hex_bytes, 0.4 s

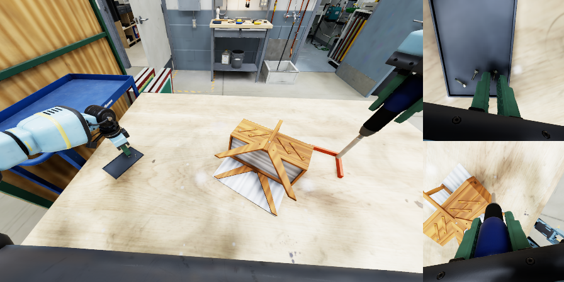R 360 169 237, 0 100 -1, 45 -1 -89, 34. L -400 526 410, 0 100 0, -73 0 68, 12. Base. Head 3 48. Camera 544, 0 74 67, 100 0 0

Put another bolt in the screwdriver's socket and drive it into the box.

800800800800800800C757FC800831800800800E48800800800800800
